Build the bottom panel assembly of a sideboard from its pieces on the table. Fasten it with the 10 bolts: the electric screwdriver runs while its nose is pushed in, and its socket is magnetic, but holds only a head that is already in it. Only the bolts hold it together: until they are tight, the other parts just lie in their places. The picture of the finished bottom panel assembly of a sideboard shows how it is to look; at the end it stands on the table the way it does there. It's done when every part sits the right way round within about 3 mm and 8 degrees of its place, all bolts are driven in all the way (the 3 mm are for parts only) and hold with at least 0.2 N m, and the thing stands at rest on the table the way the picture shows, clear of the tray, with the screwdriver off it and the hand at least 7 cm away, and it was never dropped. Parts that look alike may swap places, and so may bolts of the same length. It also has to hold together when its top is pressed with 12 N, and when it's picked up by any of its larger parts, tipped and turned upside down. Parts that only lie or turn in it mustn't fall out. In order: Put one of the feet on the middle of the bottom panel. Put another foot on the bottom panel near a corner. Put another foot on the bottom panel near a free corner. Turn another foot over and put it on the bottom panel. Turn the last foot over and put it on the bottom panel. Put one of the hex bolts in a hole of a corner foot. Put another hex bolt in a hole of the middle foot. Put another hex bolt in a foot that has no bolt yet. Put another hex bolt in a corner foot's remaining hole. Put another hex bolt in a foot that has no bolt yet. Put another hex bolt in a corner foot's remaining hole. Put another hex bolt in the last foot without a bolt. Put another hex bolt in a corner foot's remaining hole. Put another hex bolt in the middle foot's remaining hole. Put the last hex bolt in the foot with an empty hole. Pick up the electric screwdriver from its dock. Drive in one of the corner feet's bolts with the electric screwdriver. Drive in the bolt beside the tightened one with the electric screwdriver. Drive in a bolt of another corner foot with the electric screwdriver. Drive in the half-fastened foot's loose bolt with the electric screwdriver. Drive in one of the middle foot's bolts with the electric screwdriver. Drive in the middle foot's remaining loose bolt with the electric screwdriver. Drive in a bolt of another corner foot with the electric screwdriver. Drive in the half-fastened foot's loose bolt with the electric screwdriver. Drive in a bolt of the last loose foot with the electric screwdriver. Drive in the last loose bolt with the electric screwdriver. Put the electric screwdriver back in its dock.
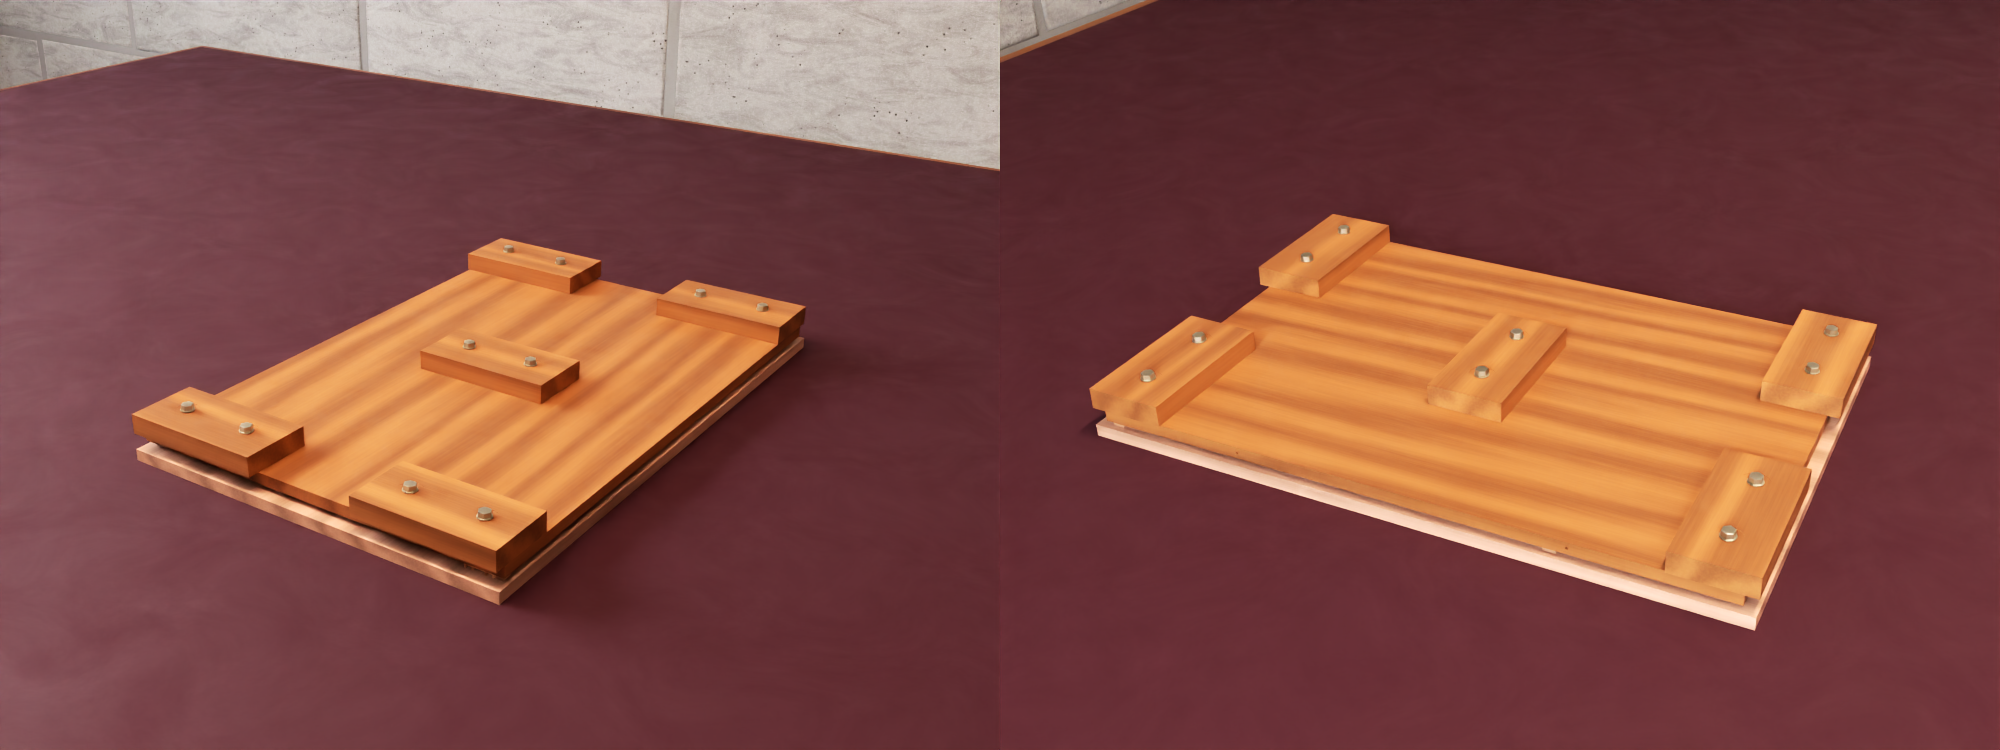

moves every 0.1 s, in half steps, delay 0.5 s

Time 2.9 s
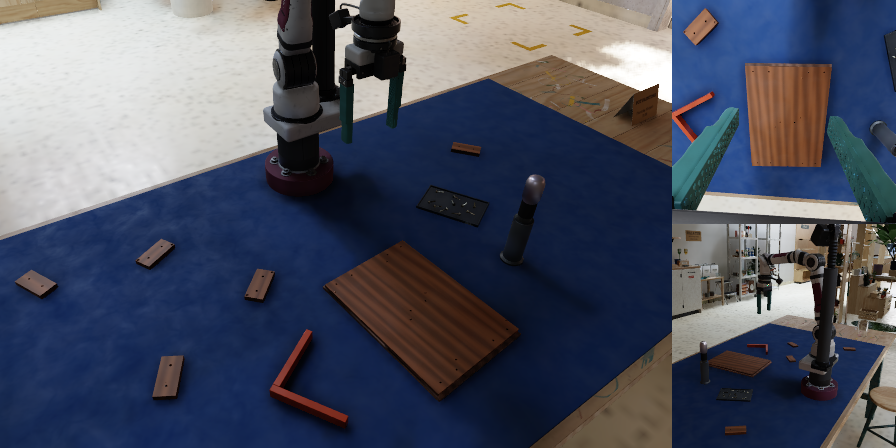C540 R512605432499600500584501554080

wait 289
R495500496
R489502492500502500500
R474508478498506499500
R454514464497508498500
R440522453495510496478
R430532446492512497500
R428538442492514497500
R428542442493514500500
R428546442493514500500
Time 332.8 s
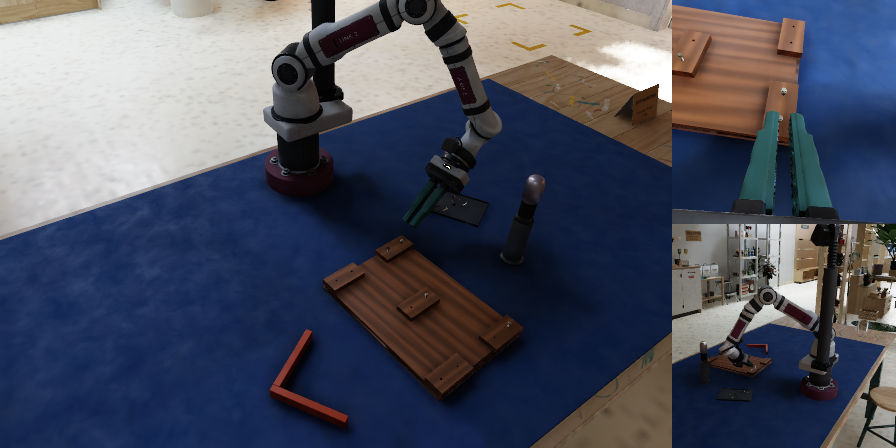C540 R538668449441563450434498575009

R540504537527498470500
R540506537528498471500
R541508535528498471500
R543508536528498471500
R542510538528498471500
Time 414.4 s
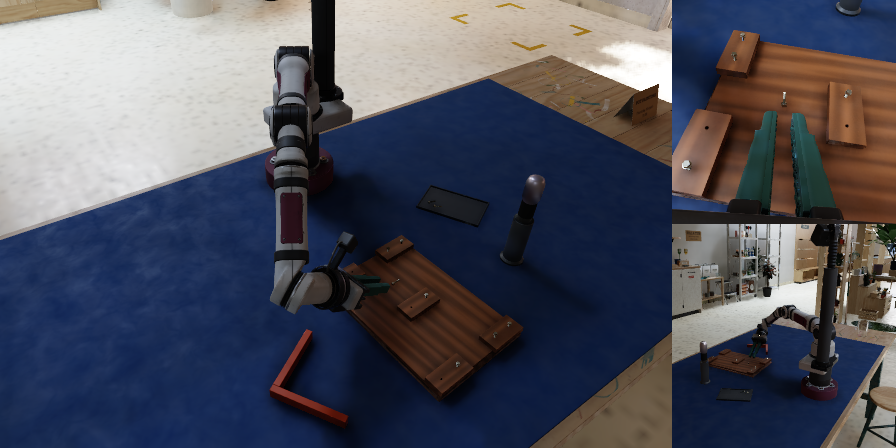C540 R520674410560557556568501427012

R517512515
R508512509
R503508502
R502506501
hold
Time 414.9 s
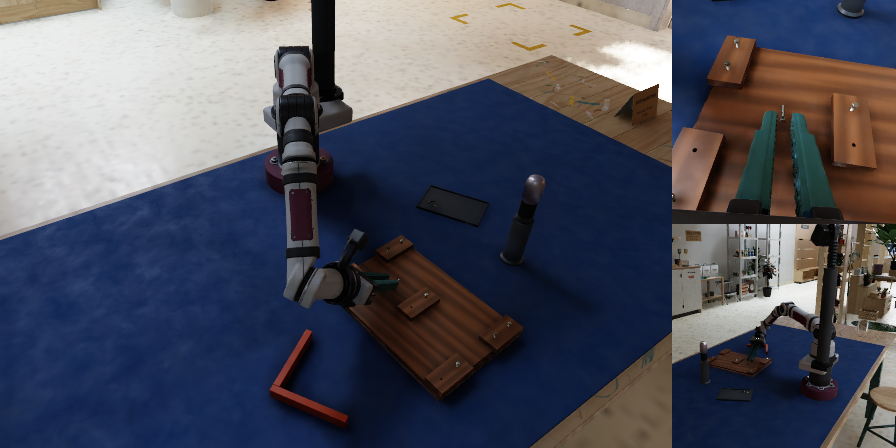C540 R525677415561557556567501426012

R500502500499502502488
hold
R497502500500500500500
hold
hold
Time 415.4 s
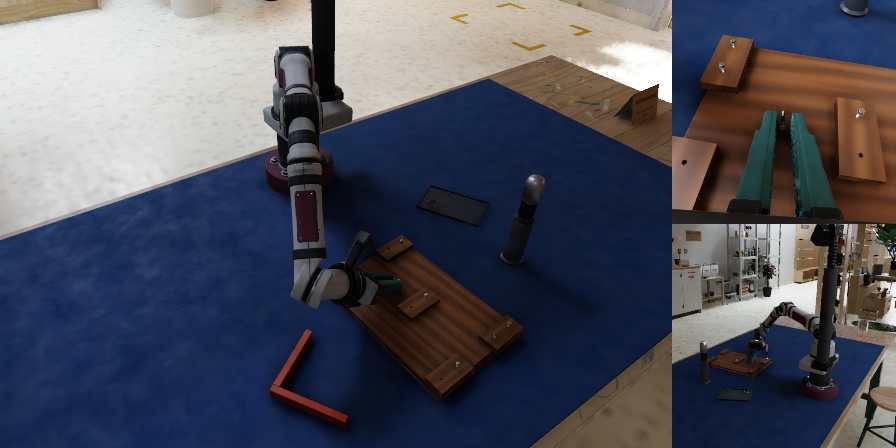C540 R527679417561557556567501426012

R500502500
hold
hold
hold
hold
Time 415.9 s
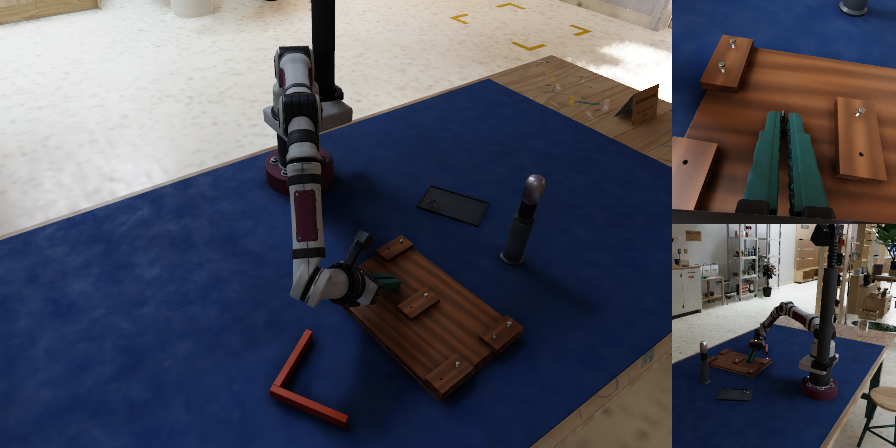C540 R527679417561557555567501426006

hold
hold
hold
R500498500
R500490500
R500482500499500502500
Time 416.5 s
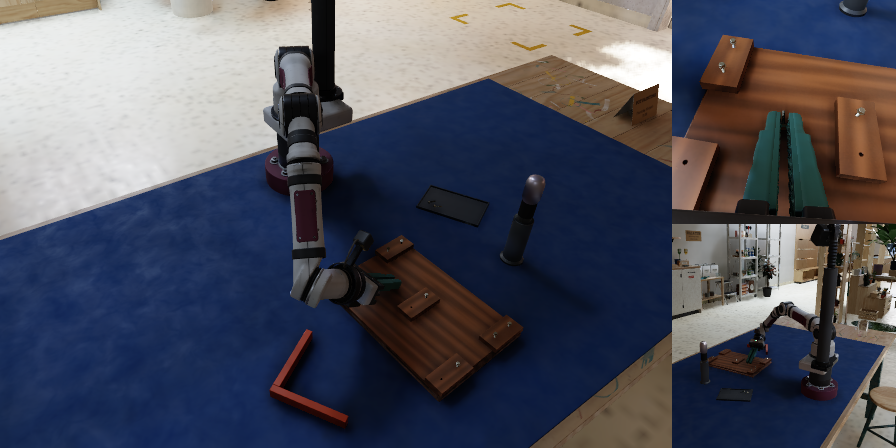C540 R527679417561557555567501426006

R498482499499498504500
R496484499496494509500
R491480496491490516500
R488476493485486524500
R484480488482484529500
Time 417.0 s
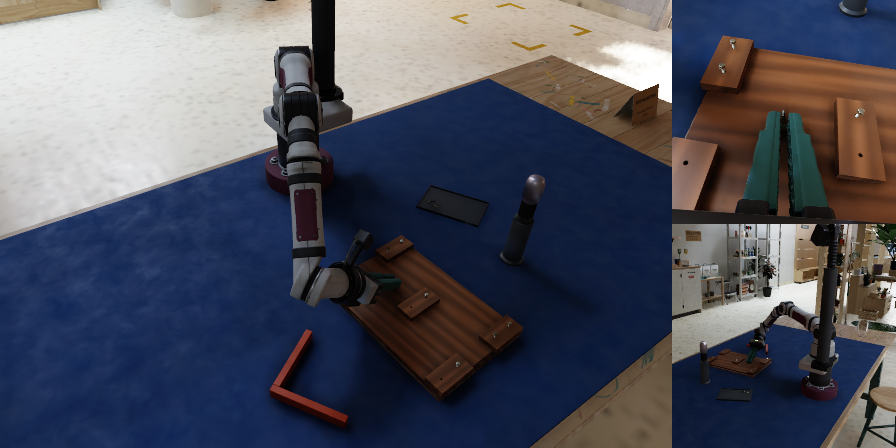C540 R527678417561557555567501426006

R483488483480484530500
R483492475479484529500
R485494469475484527500
R486498465474484525500
R488498462472486524500
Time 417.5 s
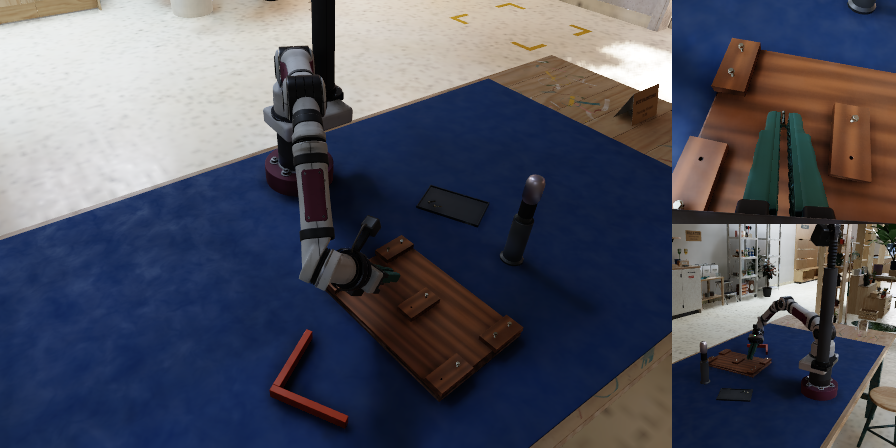C540 R525673416550567555571504430006

R490498456472486524500
R494498451471486523500
R497498446467486521500
R501498444466486520500
R507496440465484517500
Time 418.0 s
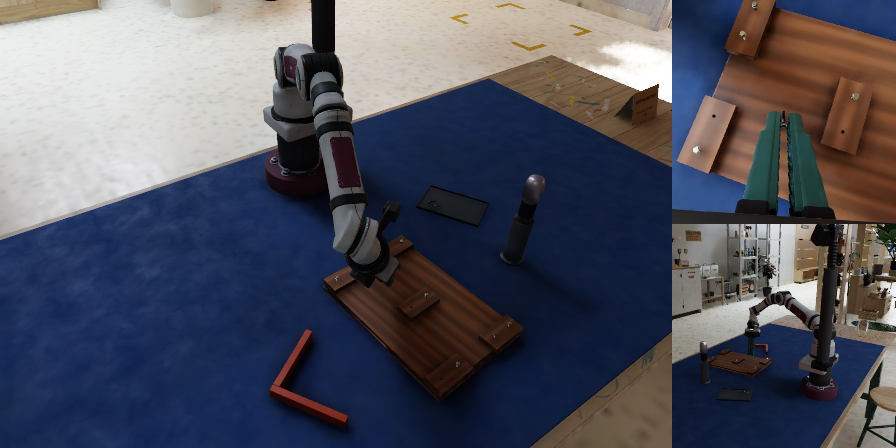C540 R521671409524586544579509439006

R512496437465484517500
R519496437465486514500
R526496437465486511500
R533498438464484508500
R539500437462482507500
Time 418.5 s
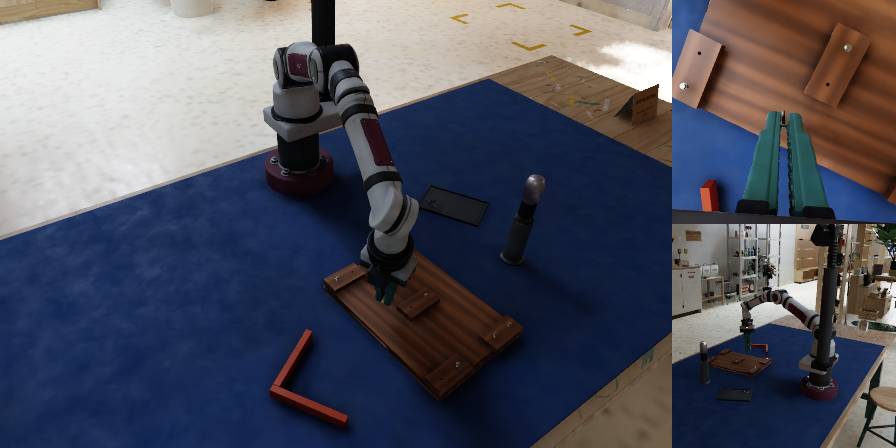C540 R520670397502598521584510447006

R546502437462482504500
R551506441463482503500
R555514446466482502500
R550520455470484500500
R538518468478488499500
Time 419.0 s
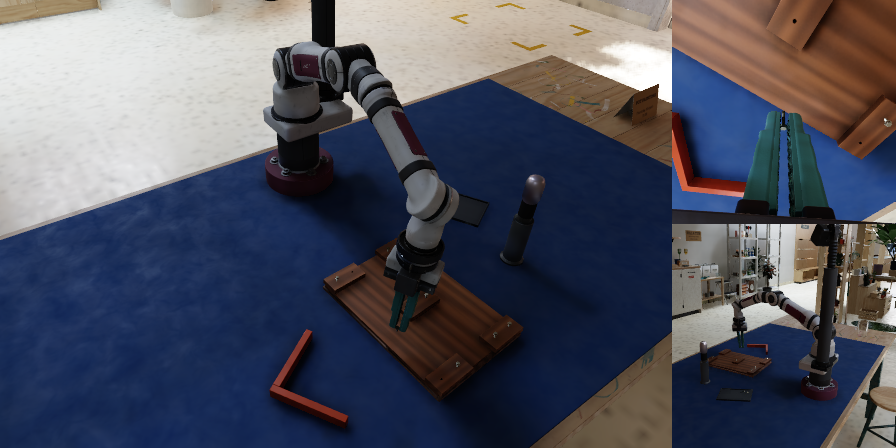C540 R526669381489599491590506456006

R523514482487492498500
R510508493
hold
R500502500500500500500
hold
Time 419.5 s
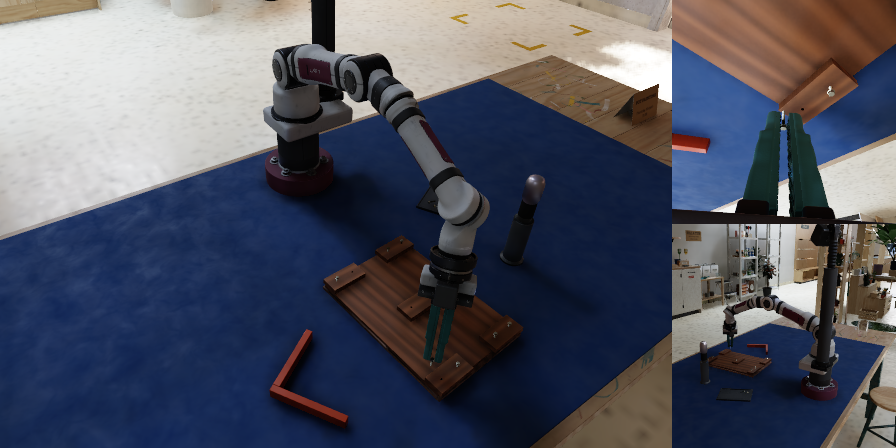C540 R538671367489591460595498470006

hold
hold
hold
hold
hold
R498500499499500502500
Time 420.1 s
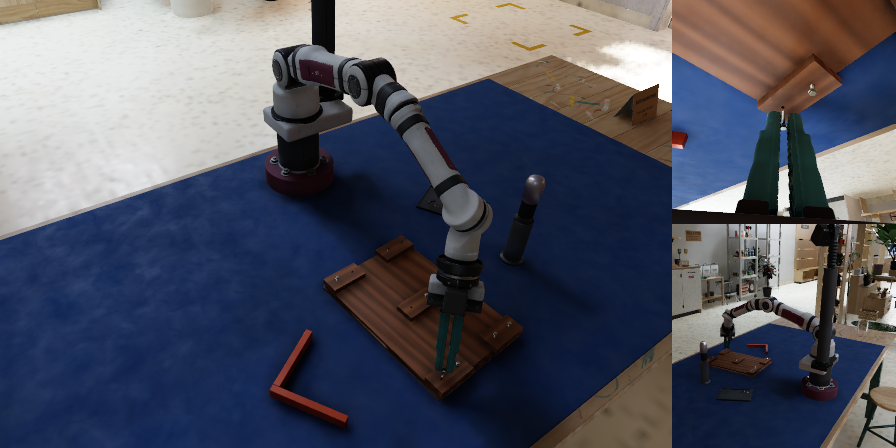C540 R541673364491589455596496473006

R498502499497500500500
R498504499
R500504500
R500506500
R500506500
R500506500
R499506502
R499506502
R500506500
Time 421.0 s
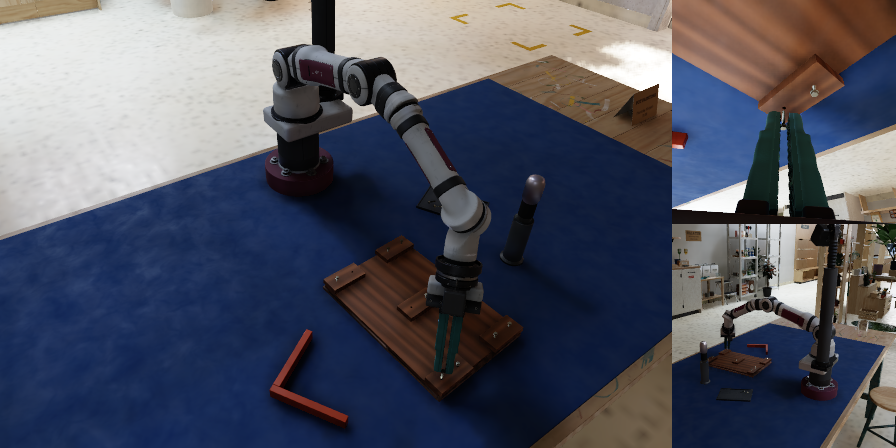C540 R541674364491588454596496473006

hold
R500504500
R500506500
R500506500
hold
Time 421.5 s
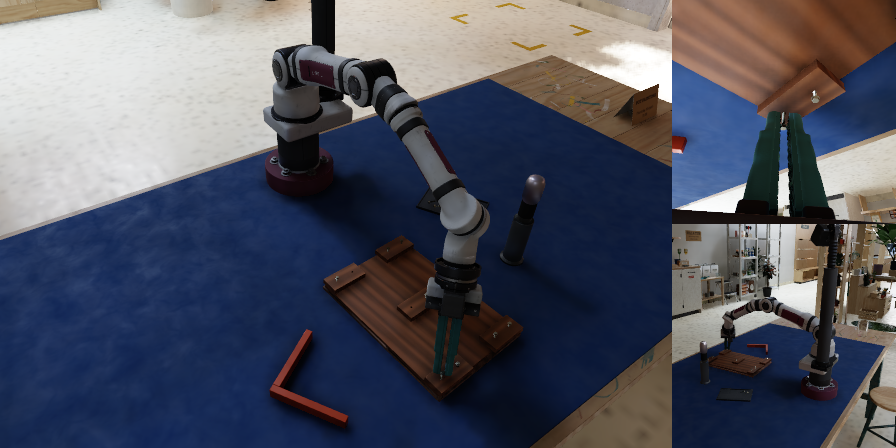C540 R541675364491588454596496473006

R500500500499500502514
R500500500499500502506
R500500500500500500500
hold
hold
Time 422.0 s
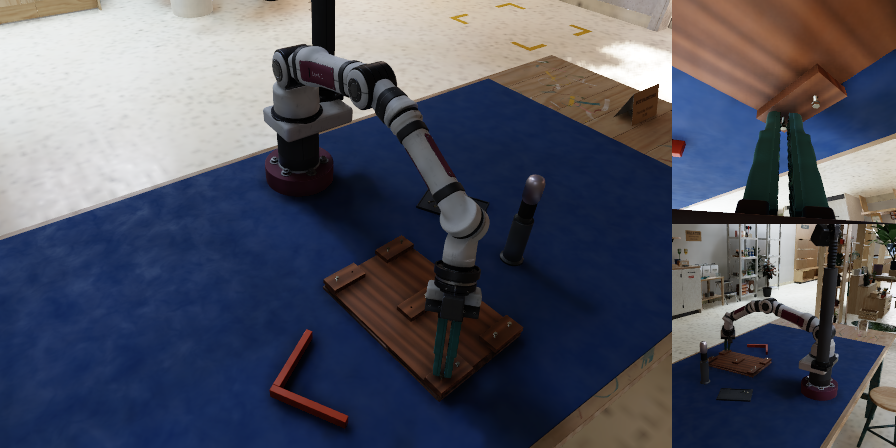C540 R541677364491588454596496473006

hold
hold
hold
hold
hold
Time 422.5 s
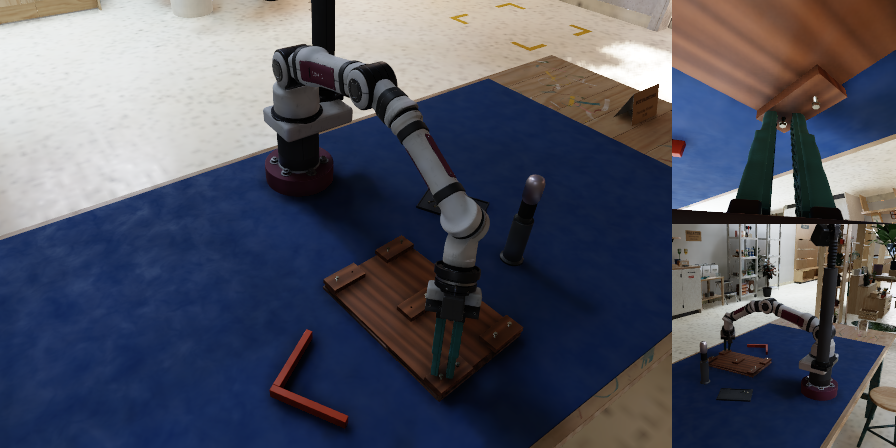C540 R541677364491588453596496473012

hold
hold
hold
hold
hold
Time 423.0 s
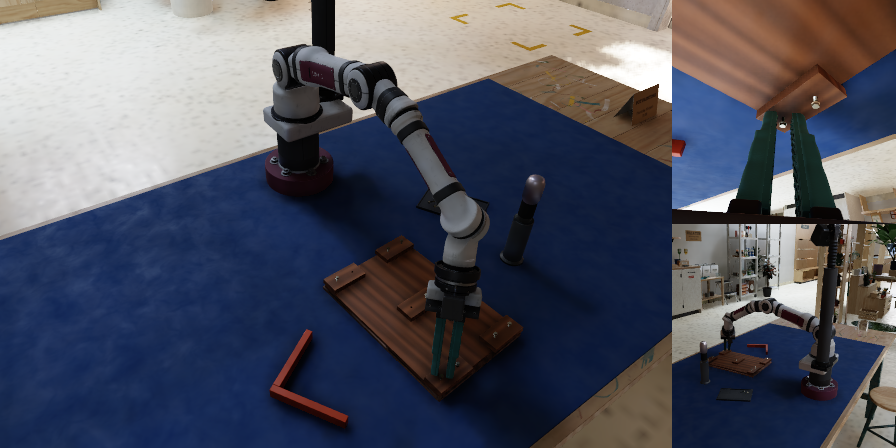C540 R541677364491588453596496473012

hold
hold
hold
hold
hold
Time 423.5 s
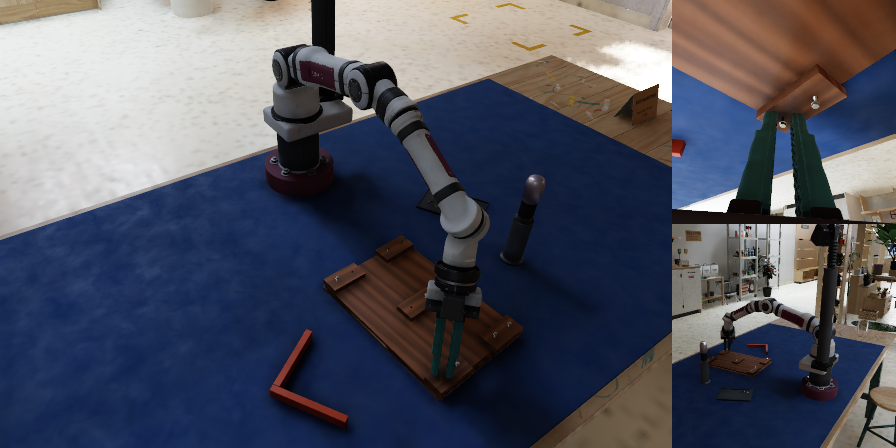C540 R541677364491588453596496473012

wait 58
R500494500
R500484500
R500480503
R500482510
R503482530504496501500
R507478555507490500496
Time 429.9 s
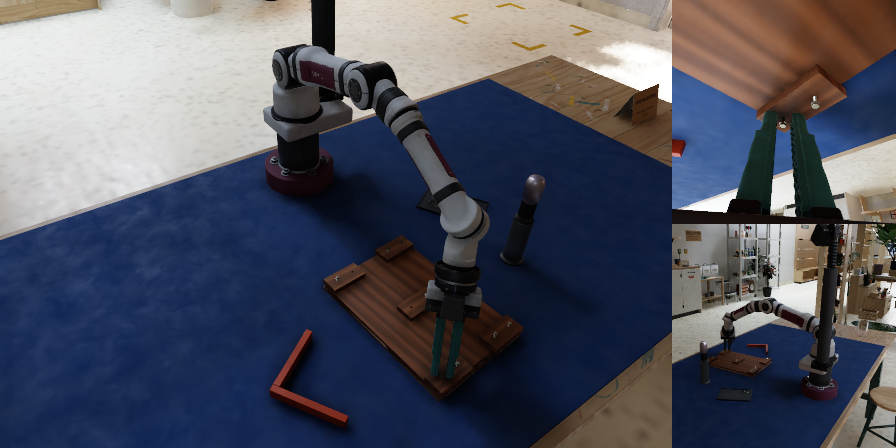C540 R541677364491588453596496473012

R512474578510486500500
R513476594513484499500
R512480603514484501500
R512486605516484502500
R514490607516482502500
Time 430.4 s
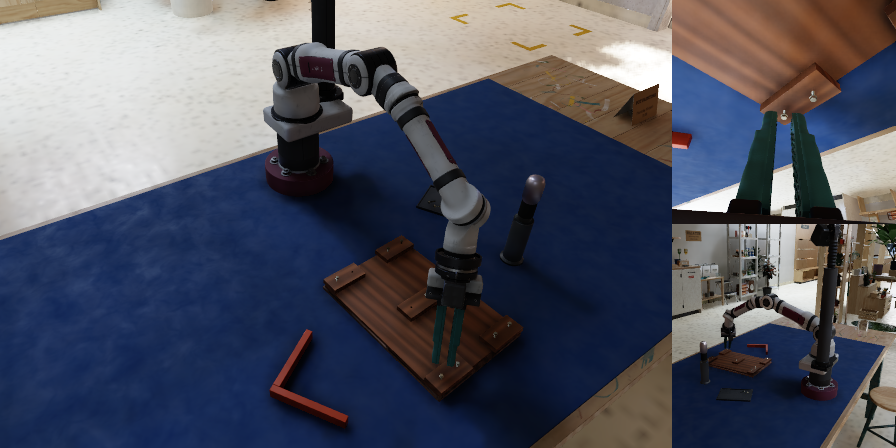C540 R541672368492589454597496475012

R515492608516482502500
R514496607516482502500
R512498605516482502500
R514502607516482505500
R514504609516484505500
